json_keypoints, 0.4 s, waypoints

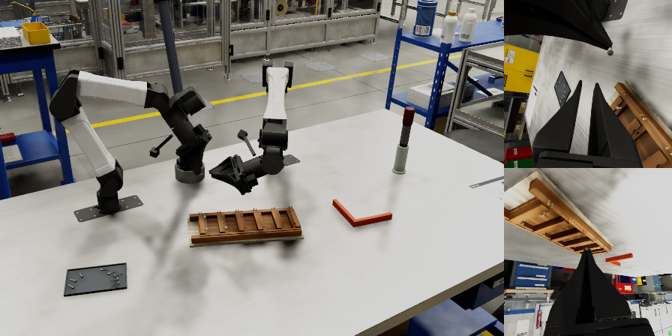R 193 -66 130, 49 38 -79, -73 67 -12, 2. L 253 -39 148, -39 -84 -38, -12 46 -88, 15. Camera 1417 -640 873, -75 47 -48, 52 85 2
{"right": {"points": [134.8, -111.5, 224.4, 201.0, -72.9, 131.5, 185.2, -58.3, 128.8]}, "left": {"points": [299.5, 61.2, 193.8, 251.1, -31.5, 132.4, 255.3, -47.5, 163.2]}}

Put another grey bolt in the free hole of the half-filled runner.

{"right": {"points": [135.0, -111.5, 224.4, 200.6, -72.4, 131.3, 186.0, -59.0, 128.8]}, "left": {"points": [288.4, 48.7, 190.2, 241.3, -44.1, 128.0, 244.7, -60.0, 158.9]}}
